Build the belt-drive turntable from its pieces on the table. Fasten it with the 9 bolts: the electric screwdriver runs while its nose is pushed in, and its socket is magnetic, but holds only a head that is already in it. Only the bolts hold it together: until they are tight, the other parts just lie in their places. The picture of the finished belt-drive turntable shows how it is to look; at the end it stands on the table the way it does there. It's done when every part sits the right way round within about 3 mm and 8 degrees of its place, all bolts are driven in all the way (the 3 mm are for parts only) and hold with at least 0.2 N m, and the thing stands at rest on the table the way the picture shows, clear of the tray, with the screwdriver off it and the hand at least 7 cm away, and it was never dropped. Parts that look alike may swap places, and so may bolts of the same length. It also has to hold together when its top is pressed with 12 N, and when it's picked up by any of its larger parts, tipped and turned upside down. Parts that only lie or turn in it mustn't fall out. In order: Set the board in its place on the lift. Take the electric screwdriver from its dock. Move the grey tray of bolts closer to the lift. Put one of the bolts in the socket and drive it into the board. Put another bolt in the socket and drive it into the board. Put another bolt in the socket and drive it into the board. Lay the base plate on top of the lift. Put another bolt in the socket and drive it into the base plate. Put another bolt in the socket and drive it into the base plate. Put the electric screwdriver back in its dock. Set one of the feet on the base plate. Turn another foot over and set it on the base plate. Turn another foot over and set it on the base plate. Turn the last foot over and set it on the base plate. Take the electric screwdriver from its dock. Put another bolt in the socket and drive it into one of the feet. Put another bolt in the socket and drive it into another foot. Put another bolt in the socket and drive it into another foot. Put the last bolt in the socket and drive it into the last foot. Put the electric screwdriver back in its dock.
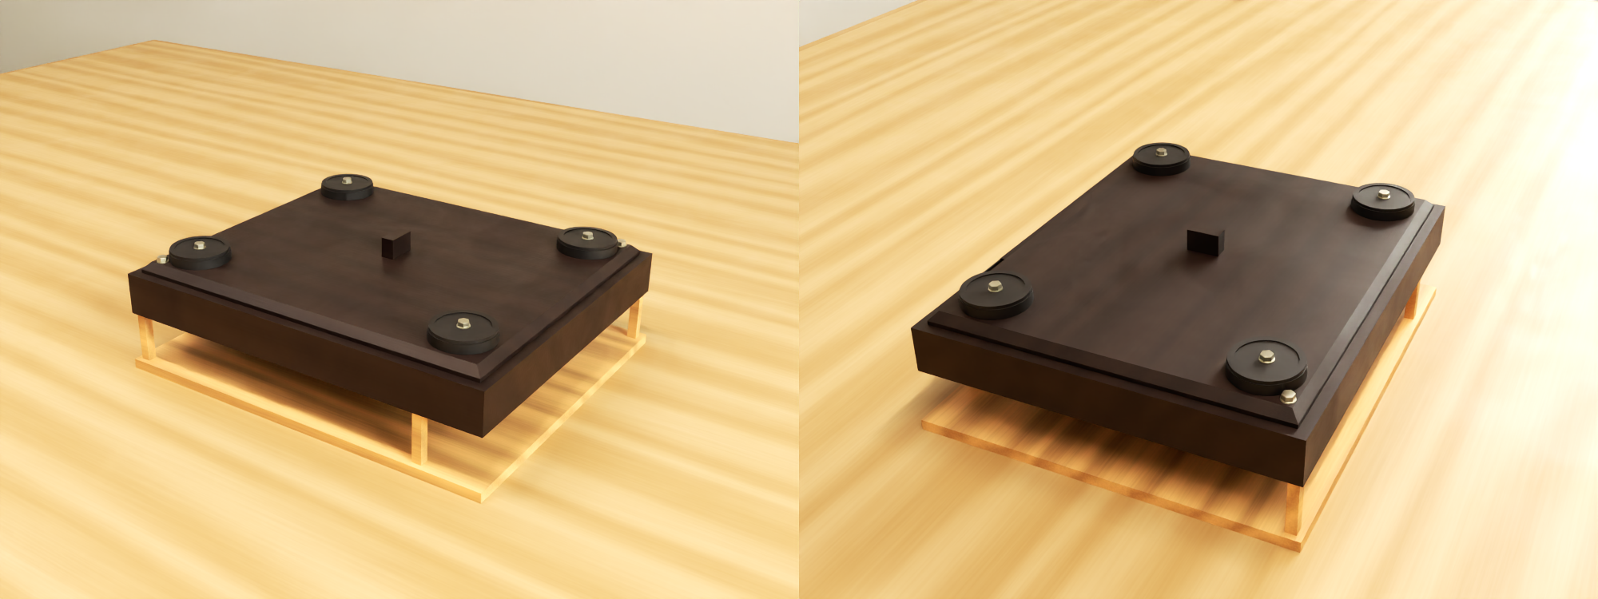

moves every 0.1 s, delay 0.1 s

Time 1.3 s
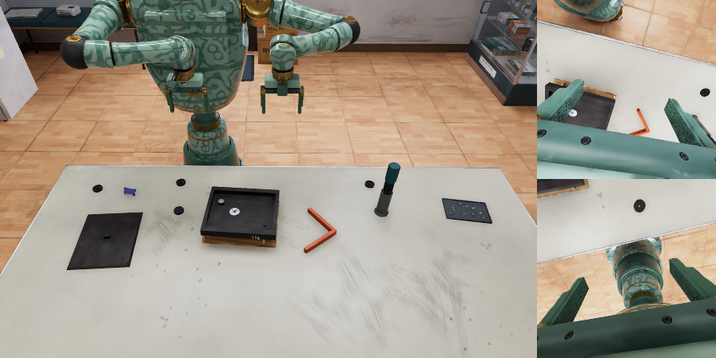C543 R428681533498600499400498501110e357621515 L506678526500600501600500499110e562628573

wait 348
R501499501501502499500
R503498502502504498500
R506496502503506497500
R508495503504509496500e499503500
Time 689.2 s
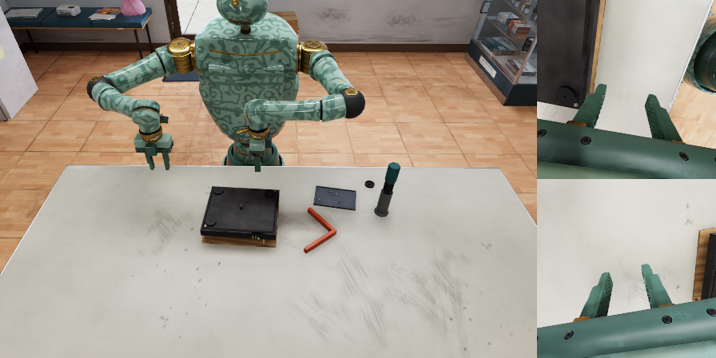C543 R403714494501600501600499498040e351667544 L488720507498600499507501600054e561660510

L522500514
L513499509
L506499504500499499500
hold
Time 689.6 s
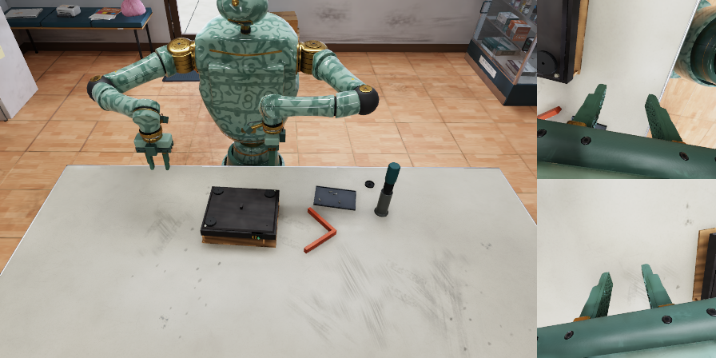C543 R403714494501600501600499498040e351667544 L499719513498600499503501600054e571660514

hold
hold
hold
hold
B500503500
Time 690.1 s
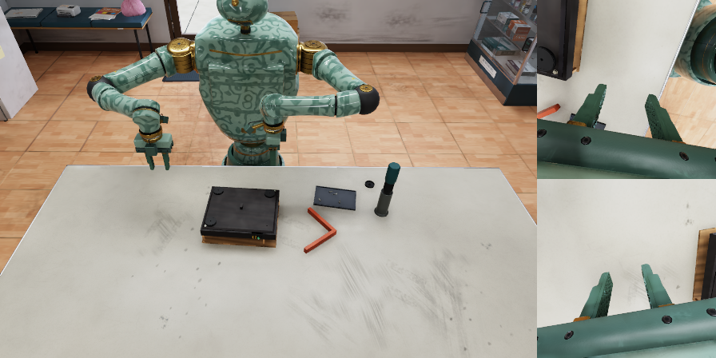C543 R403714494501600501600499498040e351667544 L499719513499600499502501600054e571660514

B500509500
B500519500
B500528500
B500537500
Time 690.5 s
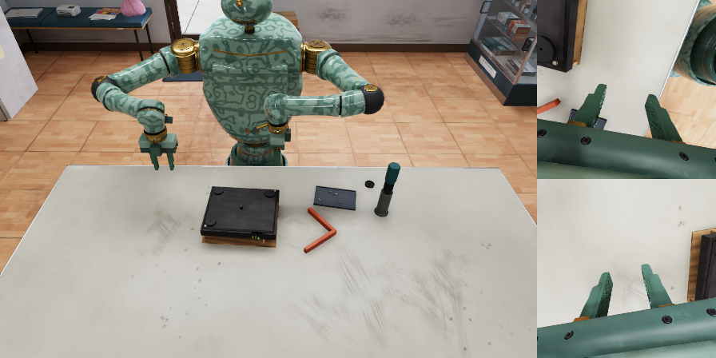C543 R408714494502600501600498498040e356667544 L505719513499600499502501600054e576660514

B499544500
B499551500
B500556500
B500560500
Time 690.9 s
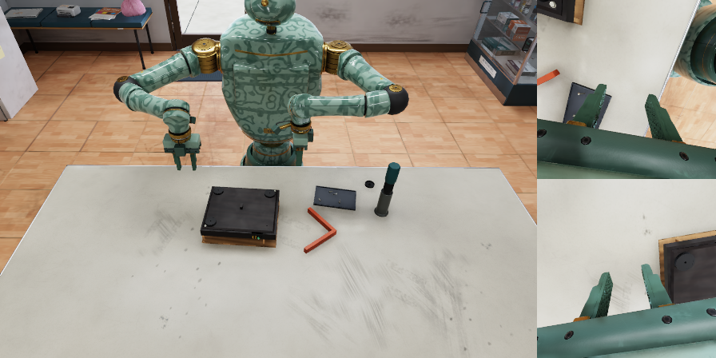C543 R429714493502600500600498498040e374667543 L525719512499600499502501600054e594660514

B499563500
B499564500
B500563500
B500561500
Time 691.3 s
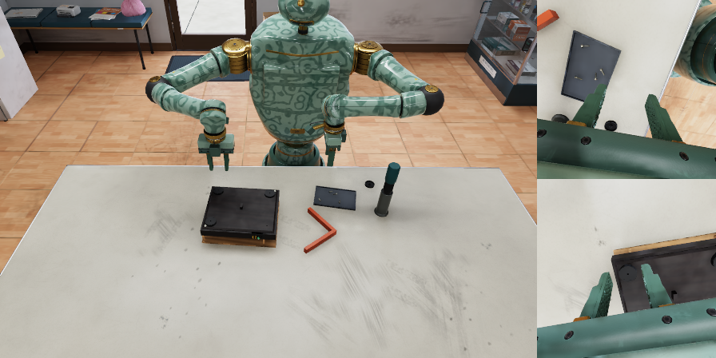C543 R457714492501600500600499498040e401667543 L553719512499600499502501600054e621660513

B500557500
B499553500
B499547500
B500540500
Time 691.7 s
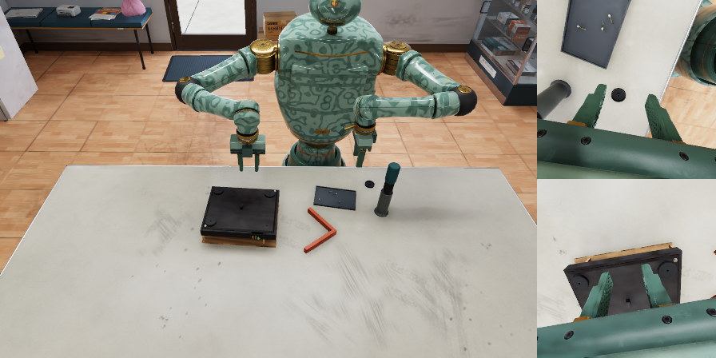C543 R481714492501600501600499498040e427667542 L577719511499600499502501600054e647660512

B500531500
B500523500
B500513500
hold
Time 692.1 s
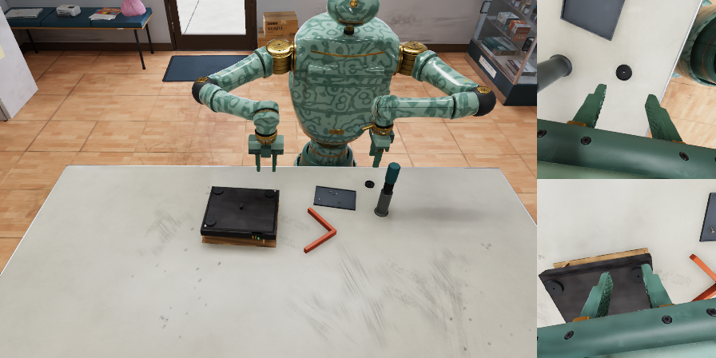C543 R493714491501600501600499498040e441667541 L590719510499600499502501600054e661660512

hold
hold
hold
hold
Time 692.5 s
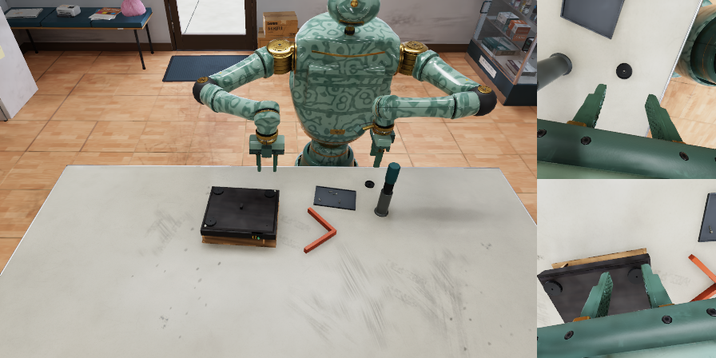C543 R494714491501600501600499498040e442667542 L590719510499600499502501600054e662660512

hold
hold
hold
hold
hold
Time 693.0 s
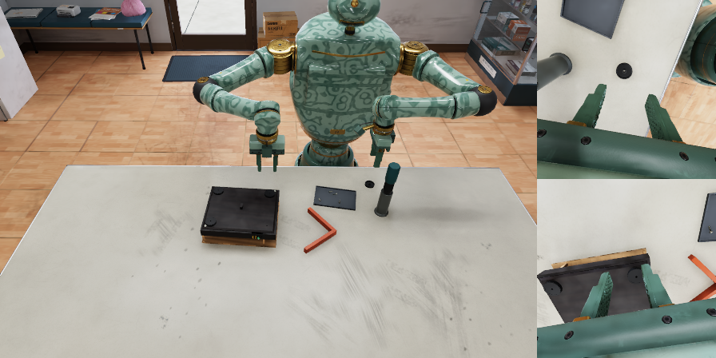C543 R493714491501600501600499498040e442667541 L590719510499600499502501600054e662660512

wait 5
L500500500
L501504500
L501510500
L501518500
L501525499
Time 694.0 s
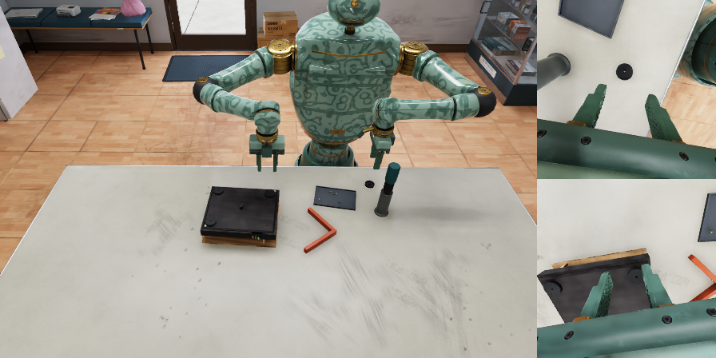C543 R494714491501600501600499498040e442667541 L590722510499600499502501600054e662661512

L501529499
L501527499
L501519500
L500511501
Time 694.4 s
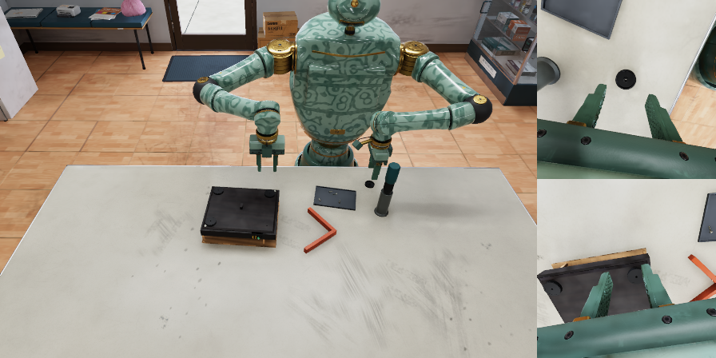C543 R494714491501600501600499498040e442667541 L590734510499600499502501600054e662667512

L500505501
hold
hold
hold
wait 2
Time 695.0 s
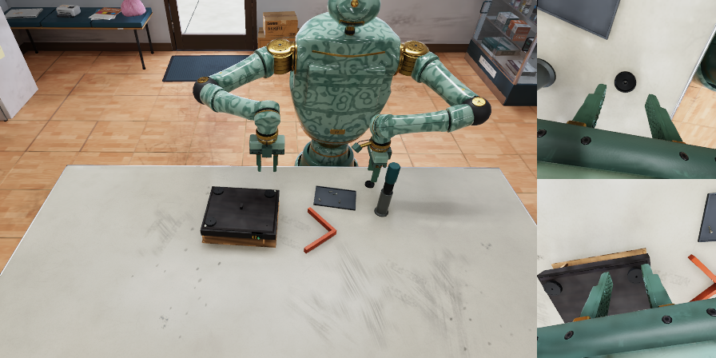C543 R494714491501600501600499498040e442667541 L590736510499600499502501600054e662669513

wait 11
L500501500500500500503
L500504499
L500509499500500500493
L500515498
L500517499500500500497
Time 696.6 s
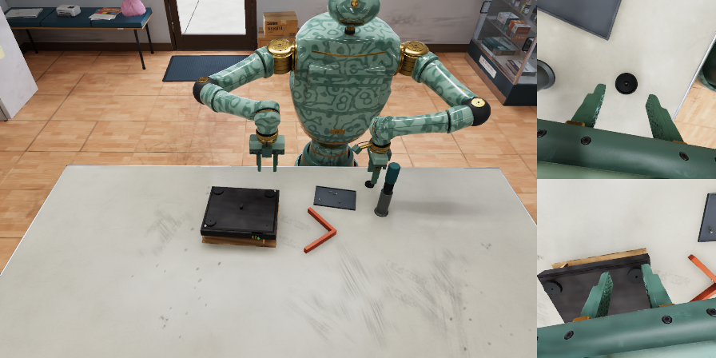C543 R493714491501600501600499498040e442667541 L590739509499600499502501600050e661671513

L500516500
L501513500
L501510501
L500507501
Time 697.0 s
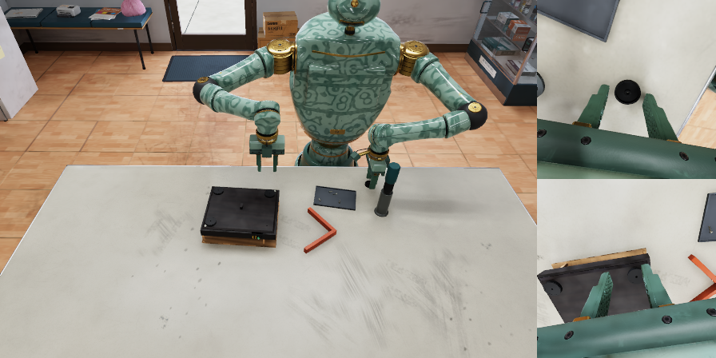C543 R494714491501600501600499498040e442667541 L590746509499600499502501600047e661674513

hold
hold
hold
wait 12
L500500501500500500493
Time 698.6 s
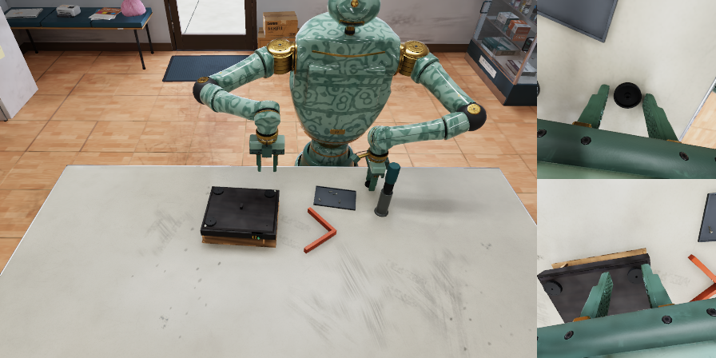C543 R494714491501600501600499498040e442667541 L590748509499600499502501600047e661676513

hold
L500500500500500500493
hold
L500499500500500500493
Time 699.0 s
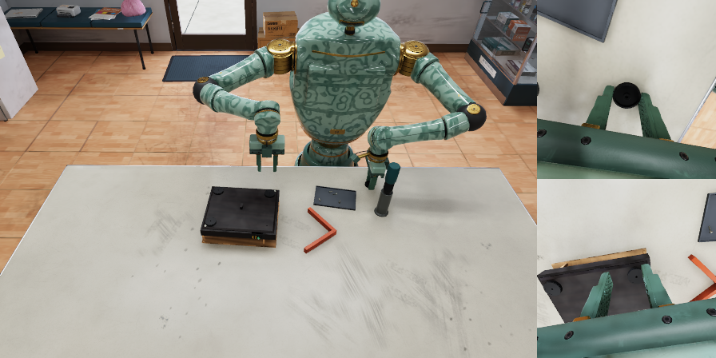C543 R494714491501600501600499498040e442667541 L590748509499600499502501600035e661676513

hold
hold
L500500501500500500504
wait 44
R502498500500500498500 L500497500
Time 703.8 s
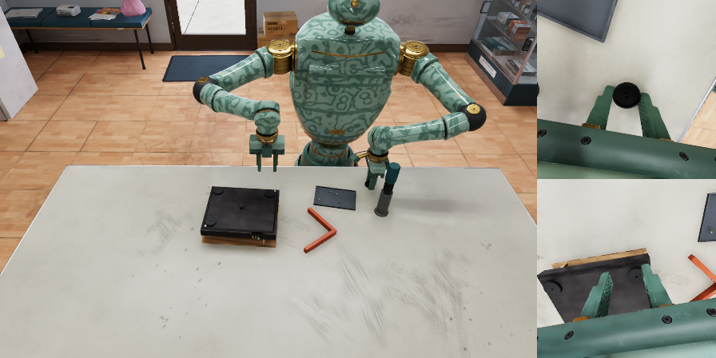C543 R494714491501600501600499498040e442667541 L590748509499600500502500600035e660676513

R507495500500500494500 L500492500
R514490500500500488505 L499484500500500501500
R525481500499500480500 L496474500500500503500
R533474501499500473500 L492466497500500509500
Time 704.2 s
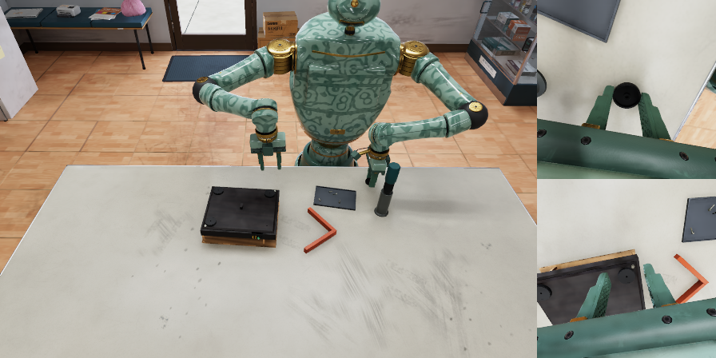C543 R498711491515599500599485498045e442667542 L590743509498600499502501600035e661674513

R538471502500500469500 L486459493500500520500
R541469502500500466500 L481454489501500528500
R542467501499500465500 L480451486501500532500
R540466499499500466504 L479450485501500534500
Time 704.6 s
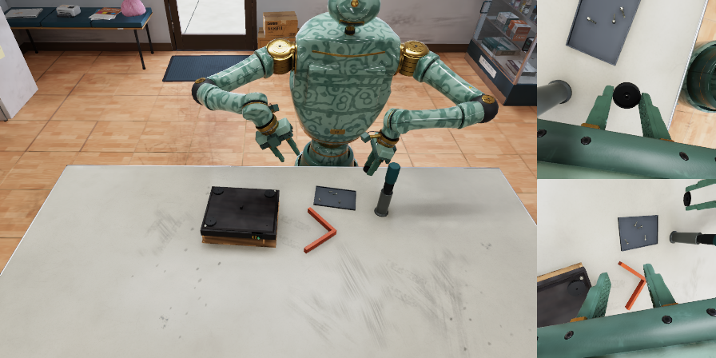C543 R515698491558582499582442498045e440670546 L583724505467595500502501600035e670671518

R539465498499500466500 L478448485501500535500
R538464498499500465500 L479447485500500535500
R538463499499500465500 L480446484500500536500
R536464500500501466500 L481448484501500536500
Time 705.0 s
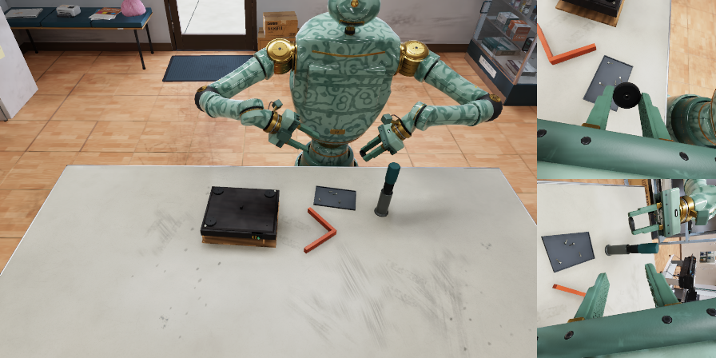C543 R532683490590544498544410499049e441679547 L574702499426567501502500600035e679675527

R536465500500501468500e518532496 L482447484501500536500
R536471499499500473500 L484448485500499534500
R536482499499500483500 L485452486500499531500
R533491500500500491500 L488461488501499526500
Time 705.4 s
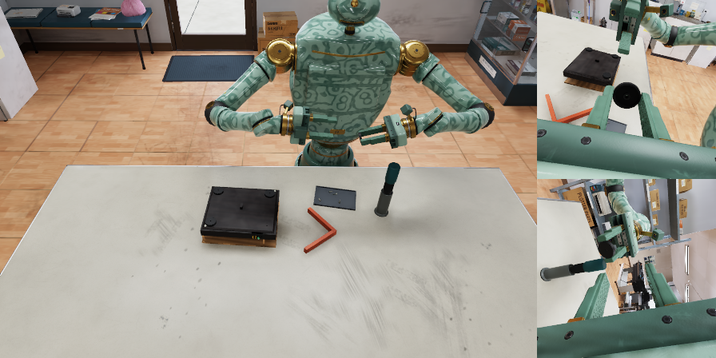C543 R548670490600503498503400500049e449692545 L567679492403523502502500600035e678685530

R524496501 L492473492501499518500
R514499501e506500494 L496483496500499511500
R506499501 L498492498500500506500
R502500501
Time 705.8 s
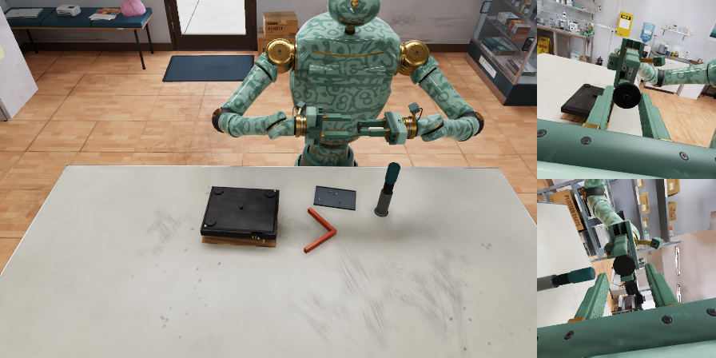C543 R557669489600498498498400500049e456696540 L564669489400500501501500600035e672694530

L500500500500500500500
hold
L500500501
hold
hold
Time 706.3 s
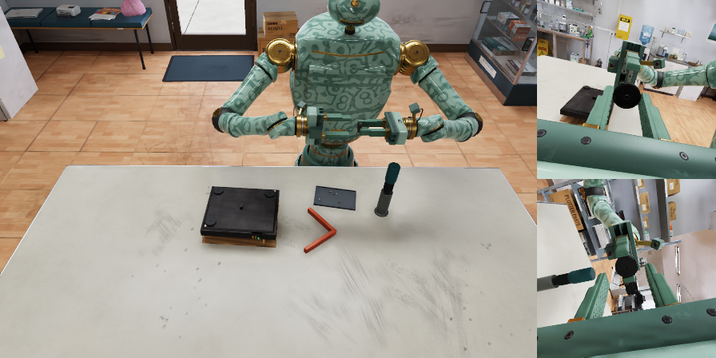C543 R557669490600498498498400500049e456696540 L564669489400499501501500600035e672695530

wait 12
R503500500
R508500500500500500503
R513500499
R515500499500500500495
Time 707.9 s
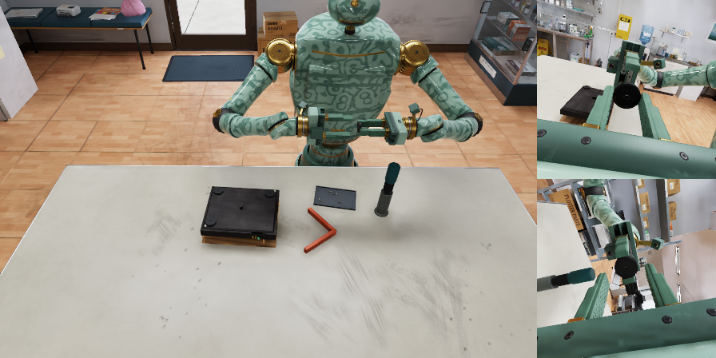C543 R558669489600498498498400500052e457696539 L564669489400499501501500600035e672695530

R514500499
R510500500
R506500501
hold
